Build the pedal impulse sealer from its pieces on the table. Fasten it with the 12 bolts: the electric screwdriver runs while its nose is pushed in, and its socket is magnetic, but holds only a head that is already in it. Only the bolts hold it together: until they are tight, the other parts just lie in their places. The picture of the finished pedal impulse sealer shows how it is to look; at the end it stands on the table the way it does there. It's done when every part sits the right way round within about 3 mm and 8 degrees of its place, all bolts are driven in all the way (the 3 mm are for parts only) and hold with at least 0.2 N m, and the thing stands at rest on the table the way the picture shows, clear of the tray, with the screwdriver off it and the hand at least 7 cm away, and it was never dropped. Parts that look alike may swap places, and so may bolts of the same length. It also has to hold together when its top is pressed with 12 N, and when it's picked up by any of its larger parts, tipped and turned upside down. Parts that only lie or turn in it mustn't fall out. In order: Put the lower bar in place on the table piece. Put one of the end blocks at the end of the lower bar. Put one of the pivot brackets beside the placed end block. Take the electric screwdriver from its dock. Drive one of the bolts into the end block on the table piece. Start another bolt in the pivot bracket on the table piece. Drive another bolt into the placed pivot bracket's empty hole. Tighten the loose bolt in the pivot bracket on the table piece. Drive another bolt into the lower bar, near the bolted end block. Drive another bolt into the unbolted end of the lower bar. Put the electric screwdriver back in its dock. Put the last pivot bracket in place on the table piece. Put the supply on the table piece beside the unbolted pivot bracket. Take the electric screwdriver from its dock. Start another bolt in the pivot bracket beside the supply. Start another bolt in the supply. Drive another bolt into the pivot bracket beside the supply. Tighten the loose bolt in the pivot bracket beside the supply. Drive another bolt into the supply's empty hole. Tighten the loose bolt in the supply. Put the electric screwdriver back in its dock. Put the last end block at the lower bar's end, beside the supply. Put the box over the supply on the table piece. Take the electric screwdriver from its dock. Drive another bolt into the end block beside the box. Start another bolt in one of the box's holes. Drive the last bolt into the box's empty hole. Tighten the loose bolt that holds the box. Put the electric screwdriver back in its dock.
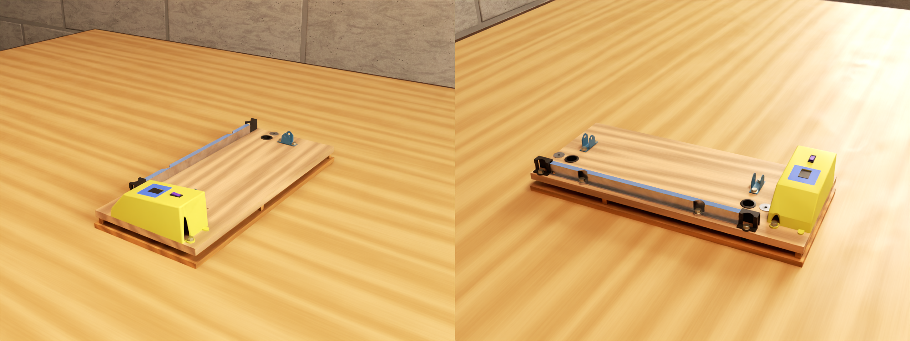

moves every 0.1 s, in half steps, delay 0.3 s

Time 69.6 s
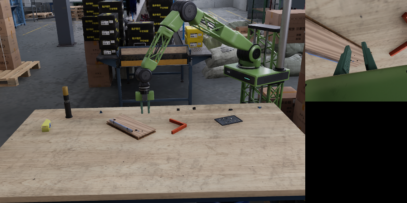C521 R485696689500599484600501504030e548545740

B466516486
B458520482
B451522478
B445523476
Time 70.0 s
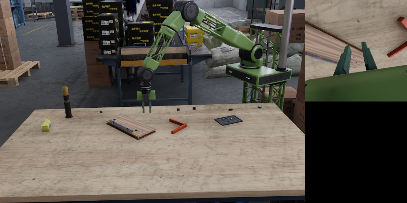C521 R490696694500599484600501502030e556545744

B442524475
B440524475
B441522475
B444519476
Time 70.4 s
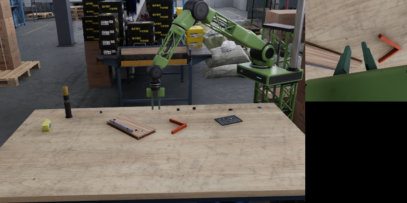C521 R506696708498599484600501495030e577545754

B449516478
B455514481
B463511485
B473507489
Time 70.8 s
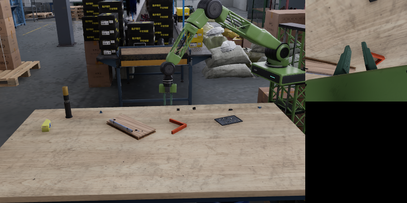C521 R525695725497599484599501488030e598545765

B485504493
hold
hold
hold
